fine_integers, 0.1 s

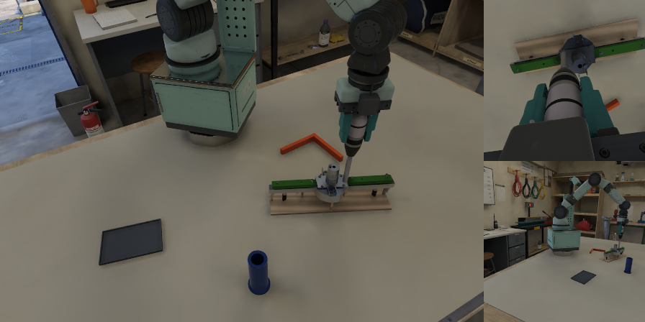R 222 446 233, 0 0 -100, 32 -95 0, 37. Camera 799 422 670, -68 -28 -68, -32 94 -7
22162,44570,23252,-30969,-5053,-52,3658

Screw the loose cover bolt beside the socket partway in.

22024,44552,22852,-30964,-5069,-47,2660
